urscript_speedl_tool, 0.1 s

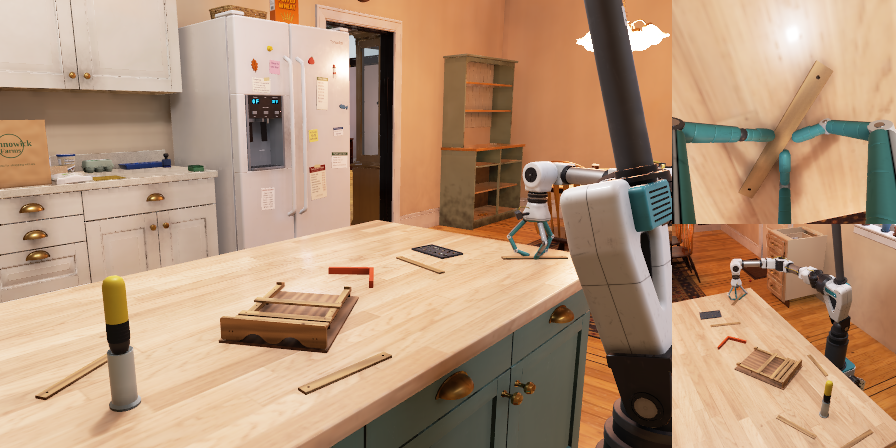R 629 467 1612, 0 100 0, 1 0 100, 24, tips 0 -20 166, 15 10 166, -15 10 166. Base. Camera 446, 0 20 98, 100 1 0

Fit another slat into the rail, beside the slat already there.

speedl(in_tool([-0.001, 0.000, -0.045, 0.00, 0.00, 0.00]), a=5)
rq_move(243)
set_thumb([0.000, 0.000, 0.000])
set_index([0.000, 0.000, 0.000])
set_middle([0.000, 0.000, 0.000])
set_base([0.000, 0.000, 0.00])
